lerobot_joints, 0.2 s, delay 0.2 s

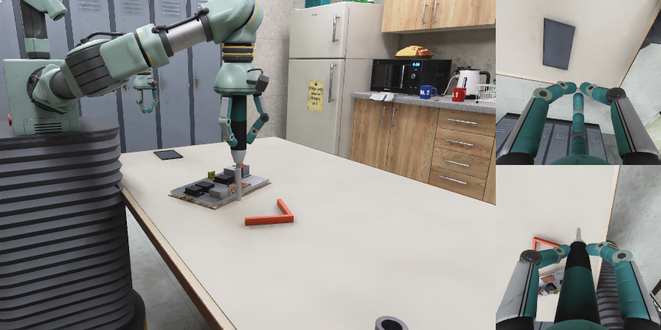R joints 151 80 -131 66 -146 144 -44, 345 -676 269, 1 1 -100, -87 49 0, 27, tips 0 -22 146, 20 10 146, -16 13 145. L joints 117 59 -104 117 -110 112 -119, 415 298 209, 0 0 -100, -75 -67 0, 8, tips 0 12 147, 10 -6 146, -11 -6 146. Torso joints 274. Base. Camera -12 -1334 421, 48 83 -27, 87 -50 1
{"right_j1.pos": 150.6, "right_j2.pos": 79.8, "right_j3.pos": -130.6, "right_j4.pos": 66.2, "right_j5.pos": -145.5, "right_j6.pos": 144.2, "right_j7.pos": -44.1, "right_grip.pos": 19, "right_thumb_x.pos": 0.0, "right_thumb_y.pos": -21.8, "right_thumb_z.pos": 145.8, "right_index_x.pos": 19.9, "right_index_y.pos": 9.6, "right_index_z.pos": 145.9, "right_middle_x.pos": -15.5, "right_middle_y.pos": 12.8, "right_middle_z.pos": 145.1, "left_j1.pos": 116.9, "left_j2.pos": 59.0, "left_j3.pos": -104.2, "left_j4.pos": 116.8, "left_j5.pos": -110.3, "left_j6.pos": 112.0, "left_j7.pos": -118.5, "left_grip.pos": 6, "left_thumb_x.pos": 0.0, "left_thumb_y.pos": 11.6, "left_thumb_z.pos": 146.5, "left_index_x.pos": 10.2, "left_index_y.pos": -6.0, "left_index_z.pos": 146.3, "left_middle_x.pos": -10.8, "left_middle_y.pos": -6.1, "left_middle_z.pos": 146.2, "t1.pos": 274.4, "forward.pos": 0.0, "left.pos": 0.0, "turn_left.pos": 0.0}

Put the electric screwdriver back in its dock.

{"right_j1.pos": 150.4, "right_j2.pos": 79.8, "right_j3.pos": -130.6, "right_j4.pos": 65.7, "right_j5.pos": -145.3, "right_j6.pos": 144.0, "right_j7.pos": -44.4, "right_grip.pos": 9, "right_thumb_x.pos": 0.0, "right_thumb_y.pos": 8.9, "right_thumb_z.pos": 127.9, "right_index_x.pos": -18.2, "right_index_y.pos": -10.9, "right_index_z.pos": 116.9, "right_middle_x.pos": 18.4, "right_middle_y.pos": -10.2, "right_middle_z.pos": 115.1, "left_j1.pos": 116.9, "left_j2.pos": 58.7, "left_j3.pos": -104.1, "left_j4.pos": 116.9, "left_j5.pos": -110.3, "left_j6.pos": 112.0, "left_j7.pos": -118.2, "left_grip.pos": 5, "left_thumb_x.pos": 0.0, "left_thumb_y.pos": 12.1, "left_thumb_z.pos": 146.7, "left_index_x.pos": 9.9, "left_index_y.pos": -6.1, "left_index_z.pos": 146.3, "left_middle_x.pos": -10.9, "left_middle_y.pos": -6.0, "left_middle_z.pos": 146.2, "t1.pos": 274.4, "forward.pos": -0.1, "left.pos": -32.3, "turn_left.pos": 0.0}
